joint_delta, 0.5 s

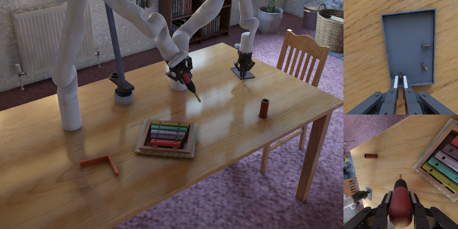R joints 48 18 7 99 -30 43 -33, 384 104 274, 8 49 -87, -14 -86 -50, 35. L joints -48 41 33 116 -39 34 -46, 192 706 32, 0 0 -100, 44 90 0, 8. Camera 1621 -916 1126, -66 51 -55, 60 80 2

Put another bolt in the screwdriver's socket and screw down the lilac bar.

R499499500500499500501465 L494507492502492491507495
